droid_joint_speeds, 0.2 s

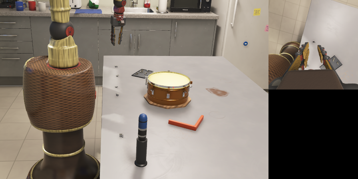R joints -49 -2 40 97 15 40 -71, 331 418 189, -6 19 -98, 95 32 0, 32. Torso joints 181. Base. Camera 264 -1623 694, 9 92 -39, 100 -8 3

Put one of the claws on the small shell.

[0.00, -0.21, 0.53, -0.31, 0.00, -0.01, -0.01, 0.76, -0.100, 0.000, 0.000, 0.00]
